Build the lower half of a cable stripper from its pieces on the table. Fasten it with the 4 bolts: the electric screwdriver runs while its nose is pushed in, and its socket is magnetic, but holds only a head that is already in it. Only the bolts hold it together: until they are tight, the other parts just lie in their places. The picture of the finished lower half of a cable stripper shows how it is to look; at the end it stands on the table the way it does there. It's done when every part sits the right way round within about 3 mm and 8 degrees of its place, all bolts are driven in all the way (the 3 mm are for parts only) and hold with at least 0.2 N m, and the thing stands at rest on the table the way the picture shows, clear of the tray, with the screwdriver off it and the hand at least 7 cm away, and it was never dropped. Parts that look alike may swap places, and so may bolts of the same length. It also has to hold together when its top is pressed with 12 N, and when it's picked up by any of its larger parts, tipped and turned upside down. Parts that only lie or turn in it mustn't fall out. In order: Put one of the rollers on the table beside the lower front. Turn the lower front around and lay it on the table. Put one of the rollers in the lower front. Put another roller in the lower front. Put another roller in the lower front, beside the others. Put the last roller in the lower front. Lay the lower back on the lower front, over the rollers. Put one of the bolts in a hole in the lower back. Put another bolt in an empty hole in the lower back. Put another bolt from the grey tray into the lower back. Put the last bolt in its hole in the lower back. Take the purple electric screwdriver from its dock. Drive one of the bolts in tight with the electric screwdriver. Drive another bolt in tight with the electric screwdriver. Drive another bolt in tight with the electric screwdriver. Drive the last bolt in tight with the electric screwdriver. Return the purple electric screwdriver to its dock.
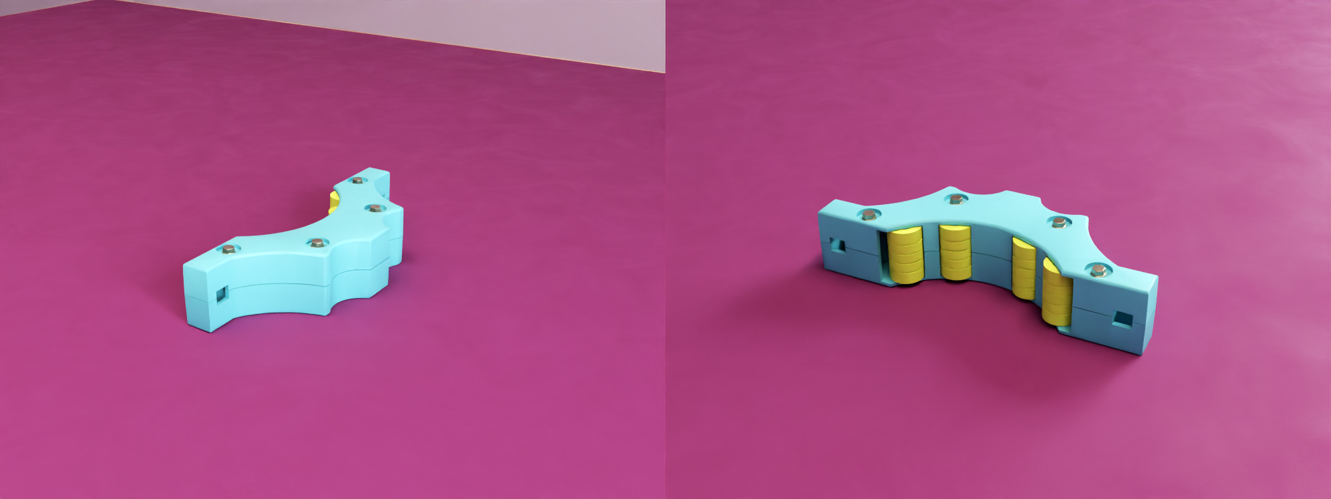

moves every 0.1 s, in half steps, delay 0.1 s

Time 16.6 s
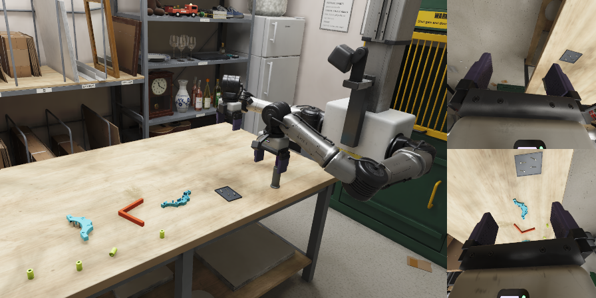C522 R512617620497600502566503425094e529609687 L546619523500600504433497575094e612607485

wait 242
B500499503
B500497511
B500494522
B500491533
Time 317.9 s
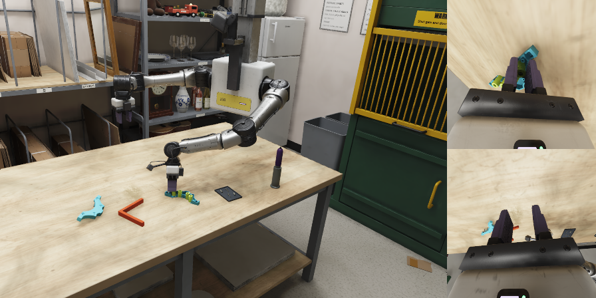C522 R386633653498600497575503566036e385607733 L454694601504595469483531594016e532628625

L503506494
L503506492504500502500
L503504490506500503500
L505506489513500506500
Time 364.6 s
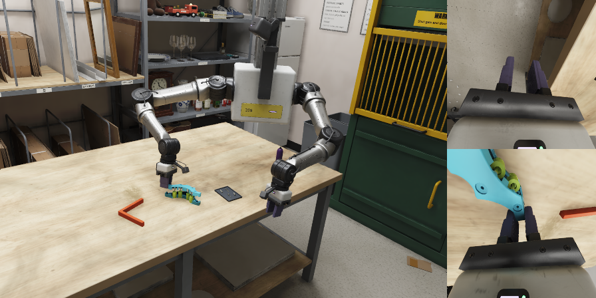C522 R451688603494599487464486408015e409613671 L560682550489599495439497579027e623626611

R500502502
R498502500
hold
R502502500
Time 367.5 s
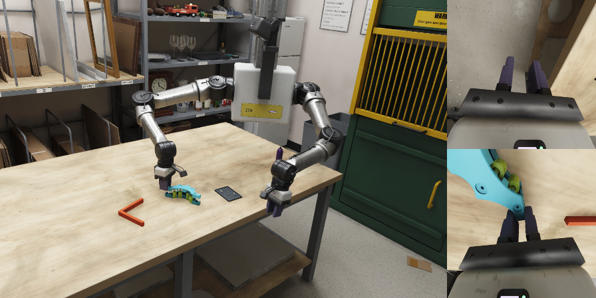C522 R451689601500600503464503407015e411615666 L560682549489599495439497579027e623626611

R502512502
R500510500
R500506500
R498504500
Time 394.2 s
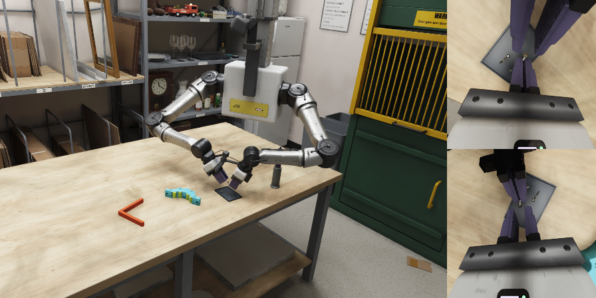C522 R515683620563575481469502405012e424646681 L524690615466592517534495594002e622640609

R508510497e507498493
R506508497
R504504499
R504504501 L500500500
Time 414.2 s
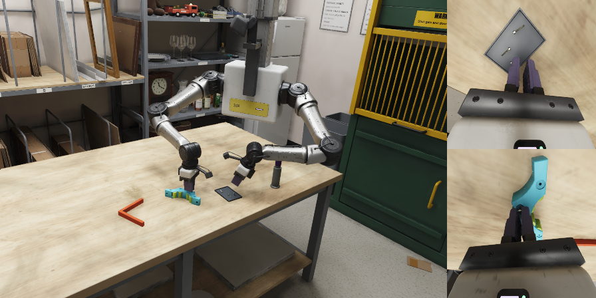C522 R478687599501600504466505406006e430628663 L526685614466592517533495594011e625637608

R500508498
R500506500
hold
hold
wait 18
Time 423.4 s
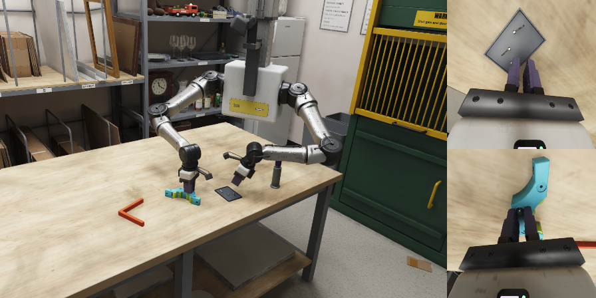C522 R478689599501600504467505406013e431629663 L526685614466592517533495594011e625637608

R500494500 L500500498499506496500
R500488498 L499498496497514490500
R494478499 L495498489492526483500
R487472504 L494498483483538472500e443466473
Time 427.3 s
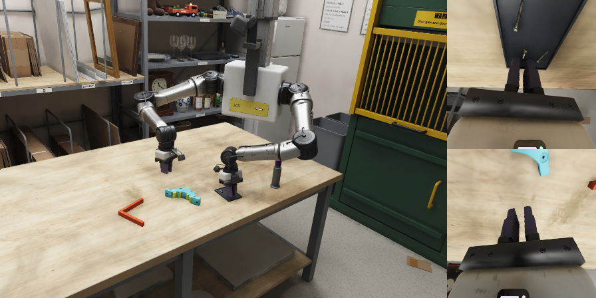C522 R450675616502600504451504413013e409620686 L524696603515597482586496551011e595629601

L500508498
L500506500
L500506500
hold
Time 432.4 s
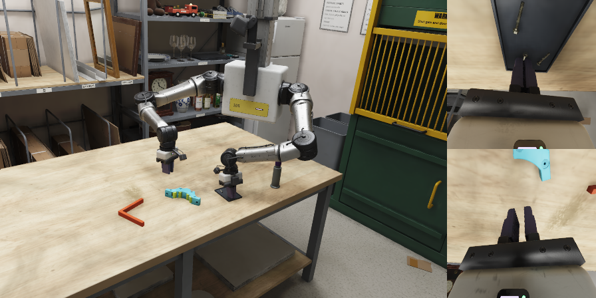C522 R453675616504600502452504412016e410621686 L524697603515597482586496550002e595629602

R595504498485492472500 L503470504511488507500
R611506496484492468500 L505474505521476513500
R616506495482492465500 L505486511529464522500
R613504496482490465500e519534490 L506498515536456531500
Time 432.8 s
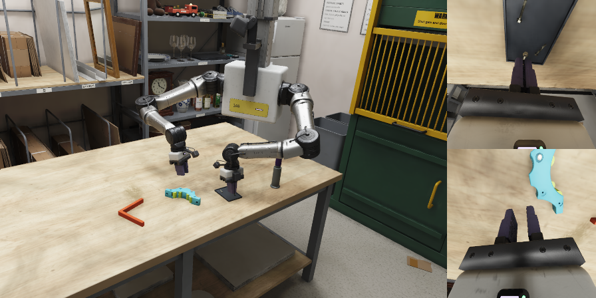C522 R472676615523597493457503410020e412627685 L524691604511599491581496558002e599627601

R613504498484490466500 L506504519537450539500
R615504497486492466500 L504504519537446543500
R609510496486492468500 L504502515531450542500
R597516496487492472500 L503502510523458539500
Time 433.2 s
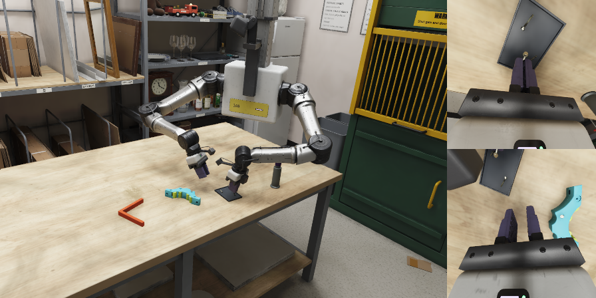C522 R496677615548586484464503407020e418635682 L524691608483597517556495583002e614635605

R575520494493494479500 L501502506514470530500
R554522491496498485500 L499500504508480519500
R531518492497500494500 L498498500503490510500
R517512496
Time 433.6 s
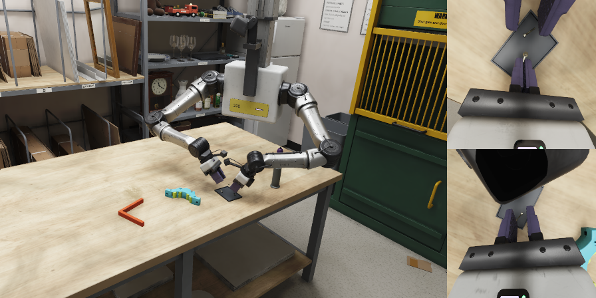C522 R513681614562576481469502405020e425644679 L524690609457588521535495594002e626641610

R506506497
hold
hold
hold
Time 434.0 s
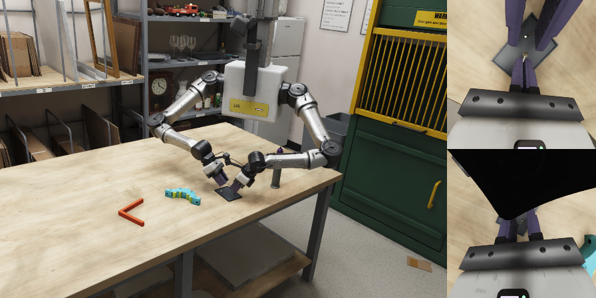C522 R515682613562576481469502405020e427646678 L524690609455587521534495594002e626641611

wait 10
R500502500500500498492
R504504499
R510506499500500502500
R512508498
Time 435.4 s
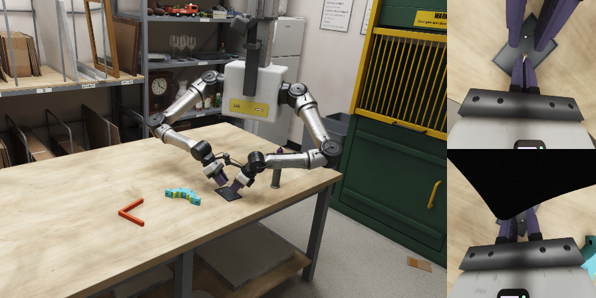C522 R515683613563576481469502405014e427646678 L524690609455587521534495594002e626641611

R510510497
R508510497
R506508499
R506506499
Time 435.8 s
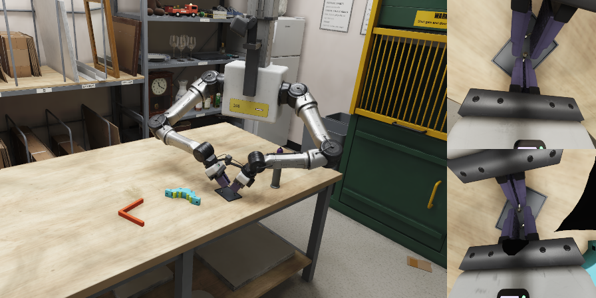C522 R518685613562576481469501405012e429647677 L524690609455587521534495594002e626641611

R504504499
R504504501
hold
hold
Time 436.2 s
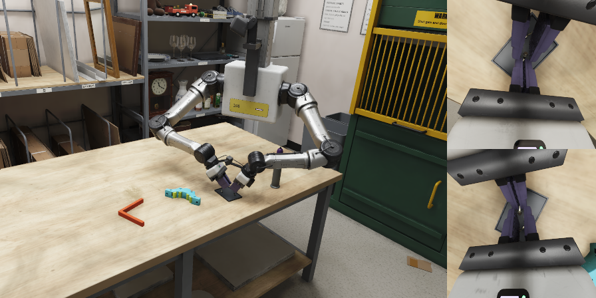C522 R519686613562576481469501405012e430648676 L524690609455587521534495594002e626641611

R500500500500498500488
hold
hold
hold
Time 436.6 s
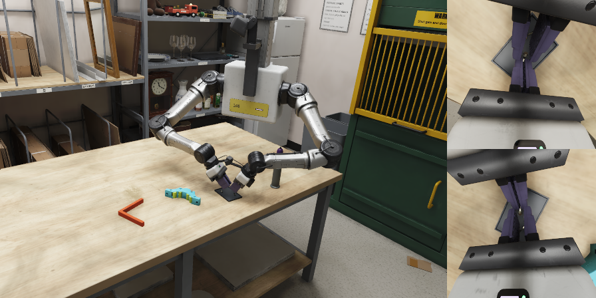C522 R519686613562576481469502405009e430648676 L524690609455587521534495594002e626641611

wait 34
L500500500500500500515
L500500500500500500509
hold
hold
hold
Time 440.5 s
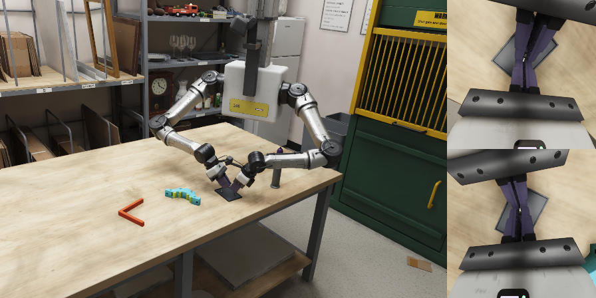C522 R519686613562576481469502405006e430648676 L524690609455587521534495594005e626641611

hold
R500498500
R498494502 L502494500
R496490503 L506488499
R490484503502500500500 L510482497
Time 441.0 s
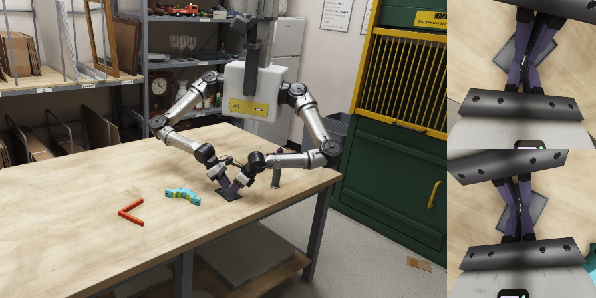C522 R519685613562576481469501405006e430647676 L524690609455587521534495594011e626641611

R482478498503500504500 L513480496
R467478488504500513500 L510484497
R455482476507500521500 L506490499
R436488464512500532500 L502494498
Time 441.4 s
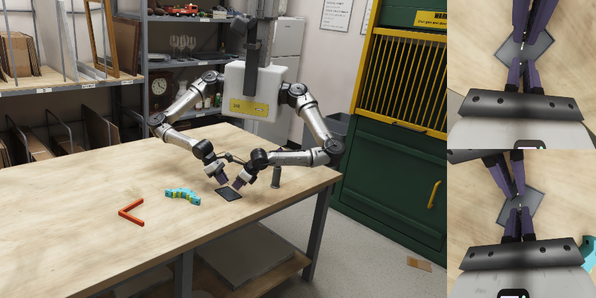C522 R515681612559579483469502405006e428644676 L527686609455587521534495594011e629639610

R421490452515500542500
R415490443516500546500
R415492439516500548500 L500500500
R419496443516500546500
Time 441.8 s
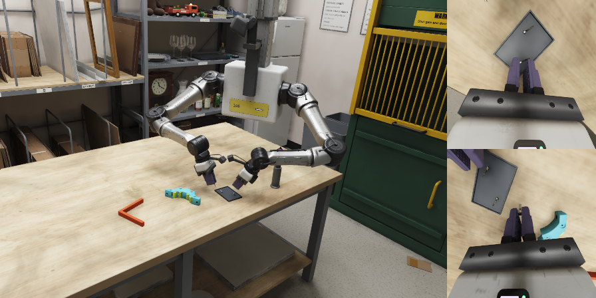C522 R499679602534594492469503405006e429633667 L527685608455587521534495594011e629638610

R425500452515500542500
R444506465510500532500
R465514475507500521500
R483520488504500513500
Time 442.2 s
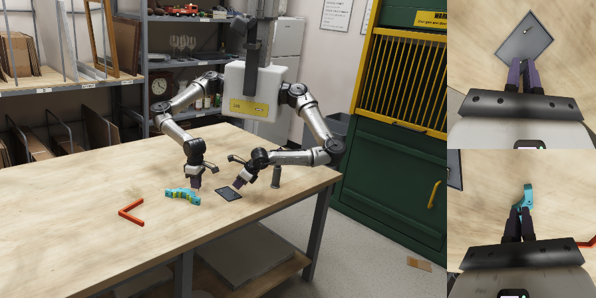C522 R485679591505600502468504405006e435624657 L527685608455587521534495594011e629638610

R497518496
hold
R500504500
hold
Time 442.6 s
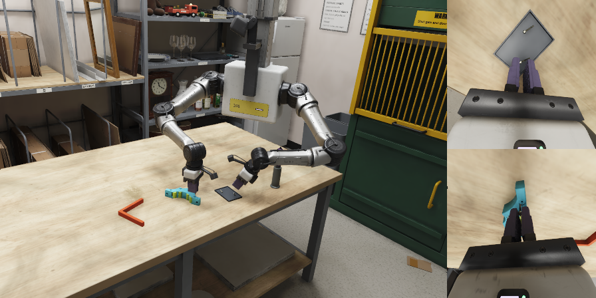C522 R483683590500600504467504406006e438625656 L527686608455587521534495594011e629638610

hold
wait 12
R500500498
R498502498
R499504496
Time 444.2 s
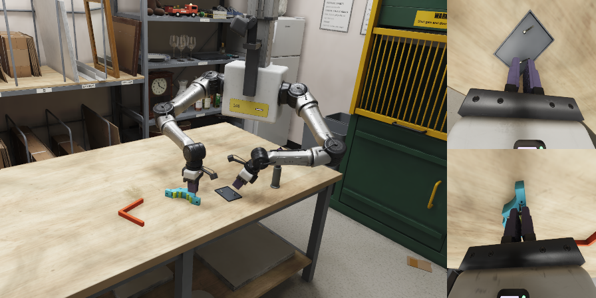C522 R483683589500600504467504406006e438625656 L527686608455587521534495594011e629638610

R498508498
hold
R500504500
hold
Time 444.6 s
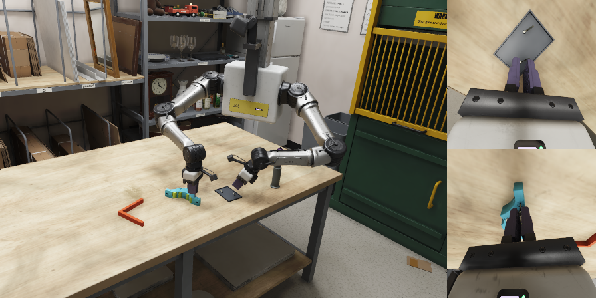C522 R483684589500600504467504406006e439625655 L527686608455587521534495594011e629638610

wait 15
R500502500
hold
R502504500
R500504500
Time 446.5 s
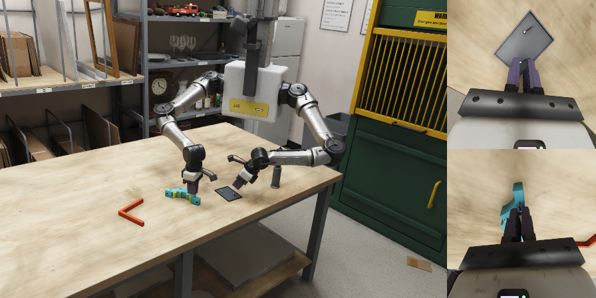C522 R483684589500600504467504406006e439625655 L527685608455587521534495594011e629638610

hold
R498502500
R500502500
hold
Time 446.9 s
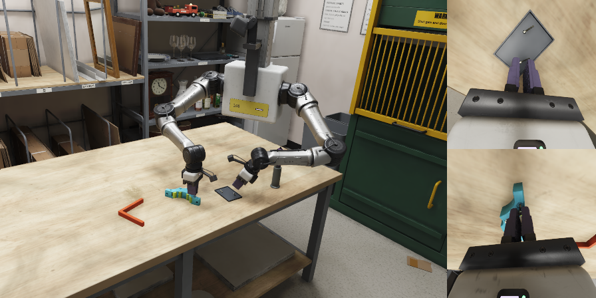C522 R482685589500600504467504406006e439626655 L527685608455587521534495594011e629638610

R500502500
R500504500
hold
R500502498
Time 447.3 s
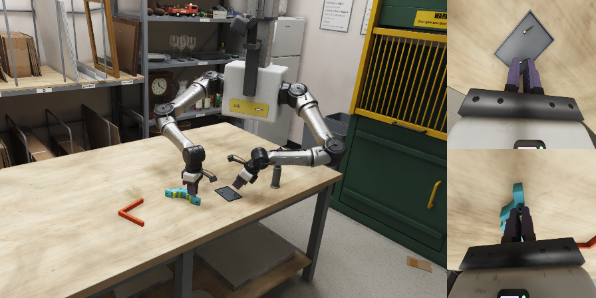C522 R482686589500600504467504406006e439626656 L527686608455587521534495594011e629638610

hold
R500500500
hold
hold
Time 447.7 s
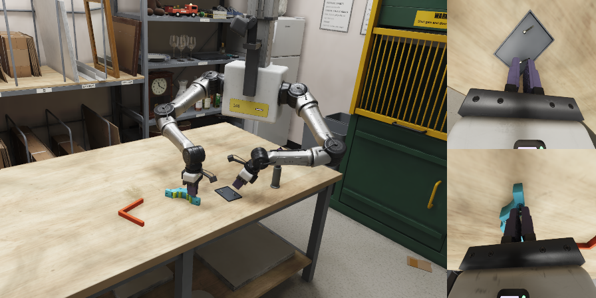C522 R482686589500600504467504406006e439626655 L527685608455587521534495594011e629638610

hold
hold
hold
hold
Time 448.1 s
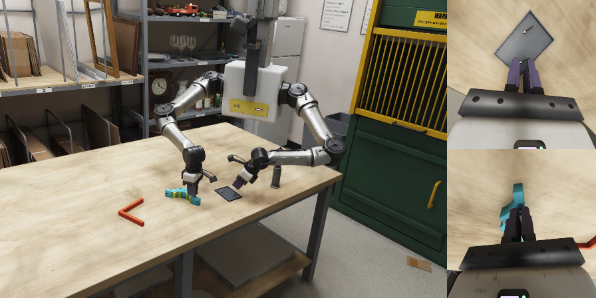C522 R482686589500600504467504406006e439626655 L527685608455587521534495594011e629638610

hold
hold
hold
hold
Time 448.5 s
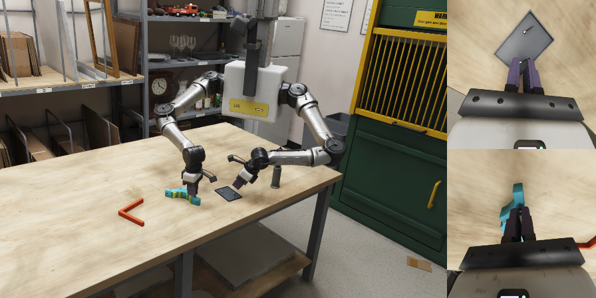C522 R482686589500600504467504406006e439626655 L527685608455587521534495594011e629638610

hold
hold
hold
R500502500
R502504500
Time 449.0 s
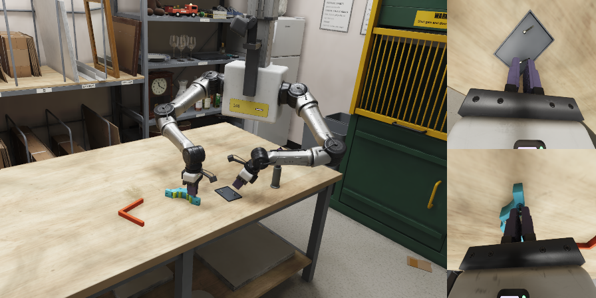C522 R482686589500600504467504406006e439626655 L527685608455587521534495594011e629638610

R502506502
R502506502
R500508500
R500508500
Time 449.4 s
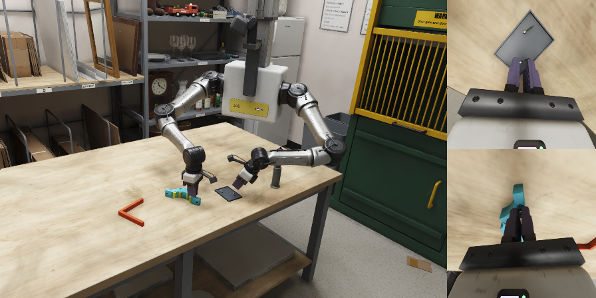C522 R483687589500600504467504406006e439627656 L527685608455587521534495594011e629638610

R498508500
R498506500
R500504500
R500502500
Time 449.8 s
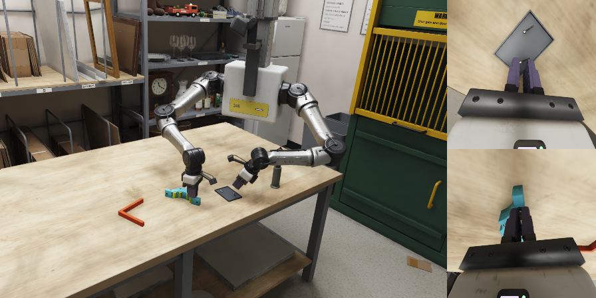C522 R482689589500600504467504406006e440627656 L527686608455587521534495594011e629638610

R500502500
R500502500
hold
hold
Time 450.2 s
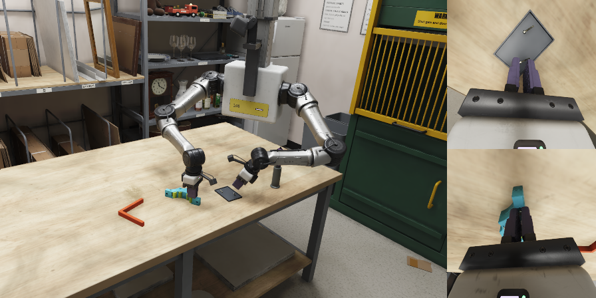C522 R483689589500600504467504406006e440628656 L527685608455587521534495594011e629638610

hold
hold
hold
hold
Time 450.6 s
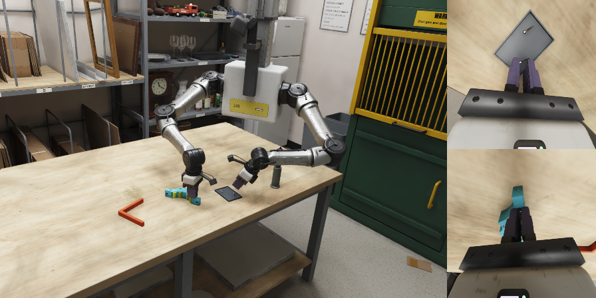C522 R483689589500600504467504406006e440628656 L527685608455587521534495594011e629638610

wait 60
R500500500500500500514
R500500500500500500507
hold
hold
hold
hold
